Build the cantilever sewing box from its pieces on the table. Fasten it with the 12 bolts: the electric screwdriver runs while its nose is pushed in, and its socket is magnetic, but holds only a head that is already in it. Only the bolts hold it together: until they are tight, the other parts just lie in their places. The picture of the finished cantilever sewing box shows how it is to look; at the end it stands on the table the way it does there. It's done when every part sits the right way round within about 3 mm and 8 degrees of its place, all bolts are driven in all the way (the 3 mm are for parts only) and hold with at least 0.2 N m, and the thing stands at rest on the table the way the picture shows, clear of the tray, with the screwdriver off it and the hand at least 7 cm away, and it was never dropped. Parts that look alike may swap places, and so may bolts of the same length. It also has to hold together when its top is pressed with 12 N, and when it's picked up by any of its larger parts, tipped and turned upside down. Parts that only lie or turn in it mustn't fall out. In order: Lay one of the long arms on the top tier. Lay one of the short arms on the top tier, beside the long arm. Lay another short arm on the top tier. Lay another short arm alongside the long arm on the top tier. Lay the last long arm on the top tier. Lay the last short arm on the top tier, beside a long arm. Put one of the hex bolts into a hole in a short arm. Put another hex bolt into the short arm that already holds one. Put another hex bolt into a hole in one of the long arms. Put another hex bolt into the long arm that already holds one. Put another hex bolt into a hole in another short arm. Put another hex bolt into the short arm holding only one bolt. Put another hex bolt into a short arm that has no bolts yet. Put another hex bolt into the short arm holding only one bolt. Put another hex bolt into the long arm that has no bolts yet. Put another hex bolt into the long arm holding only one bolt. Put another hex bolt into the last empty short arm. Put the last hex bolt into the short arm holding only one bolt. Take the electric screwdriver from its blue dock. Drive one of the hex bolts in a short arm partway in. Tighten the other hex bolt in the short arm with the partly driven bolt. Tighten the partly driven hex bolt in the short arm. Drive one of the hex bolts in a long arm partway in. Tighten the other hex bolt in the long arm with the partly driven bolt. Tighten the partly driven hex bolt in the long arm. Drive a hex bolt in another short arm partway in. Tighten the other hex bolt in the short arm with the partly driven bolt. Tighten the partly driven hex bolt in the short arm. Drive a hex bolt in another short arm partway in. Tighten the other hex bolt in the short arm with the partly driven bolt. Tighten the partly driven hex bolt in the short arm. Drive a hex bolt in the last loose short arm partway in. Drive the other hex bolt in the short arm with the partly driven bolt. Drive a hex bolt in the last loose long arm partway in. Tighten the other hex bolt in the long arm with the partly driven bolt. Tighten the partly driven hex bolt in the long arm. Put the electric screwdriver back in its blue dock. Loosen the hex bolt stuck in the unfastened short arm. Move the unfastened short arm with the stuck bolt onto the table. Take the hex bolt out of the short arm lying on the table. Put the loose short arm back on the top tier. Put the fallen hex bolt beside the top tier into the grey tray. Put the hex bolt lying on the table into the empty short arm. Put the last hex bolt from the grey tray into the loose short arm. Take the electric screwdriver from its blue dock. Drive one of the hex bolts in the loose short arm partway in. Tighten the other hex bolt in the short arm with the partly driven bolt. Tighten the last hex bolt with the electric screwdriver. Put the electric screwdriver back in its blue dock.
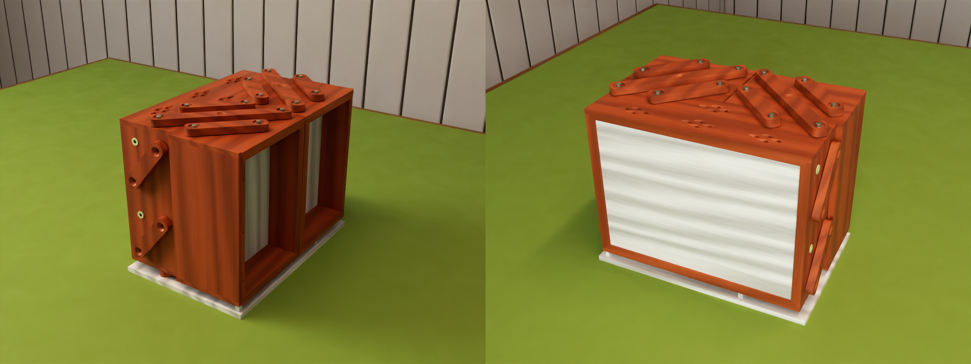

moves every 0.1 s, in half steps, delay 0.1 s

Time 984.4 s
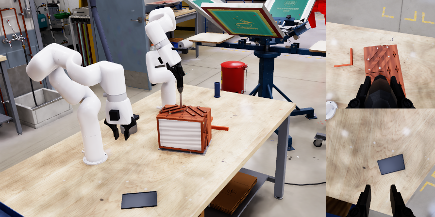C523 R447658557501600500598500478034e363594624 L510630659545587478455501411035e484588780

hold
hold
hold
hold
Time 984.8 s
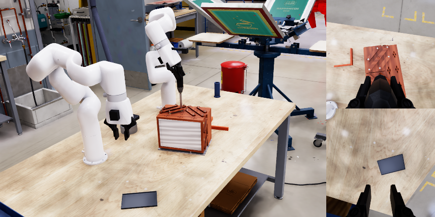C523 R447658557501600500598500478034e363594624 L510630659545587478455501411035e484588780

hold
hold
hold
hold
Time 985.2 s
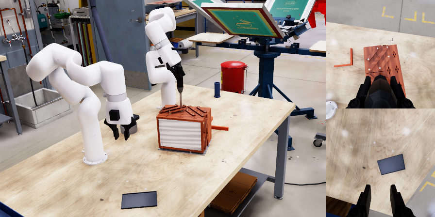C523 R447658557501600500598500478034e363594624 L510630659545587478455501411035e484588780

hold
hold
hold
hold
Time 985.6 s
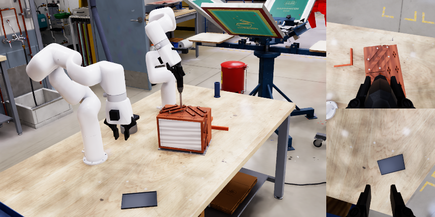C523 R447658557501600500598500478034e363594624 L510630659545587478455501411035e484588780

hold
hold
hold
hold
